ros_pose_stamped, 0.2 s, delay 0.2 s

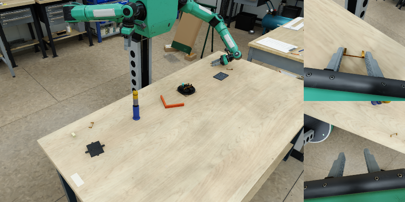R 329 -487 408, -8 -6 -99, 54 -84 1, 42. L 395 393 15, -72 -52 -46, -59 81 0, 49. Base. Camera 1372 -1287 960, -58 56 -59, 69 72 0
right_pose: {position: {x: 0.3292, y: -0.4867, z: 0.4080}, orientation: {x: 0.958, y: 0.282, z: -0.048, w: 0.018}}
right_gripper: {position: 0.0425}
left_pose: {position: {x: 0.3949, y: 0.3927, z: 0.0148}, orientation: {x: 0.268, y: -0.812, z: 0.160, w: 0.494}}
left_gripper: {position: 0.0488}
base: {forward: 0.0000, left: 0.0000, turn_left: 0.000}

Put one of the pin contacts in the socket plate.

right_pose: {position: {x: 0.3291, y: -0.4866, z: 0.4081}, orientation: {x: 0.958, y: 0.282, z: -0.048, w: 0.018}}
left_pose: {position: {x: 0.3939, y: 0.3930, z: 0.0232}, orientation: {x: 0.267, y: -0.812, z: 0.157, w: 0.495}}
left_gripper: {position: 0.0394}
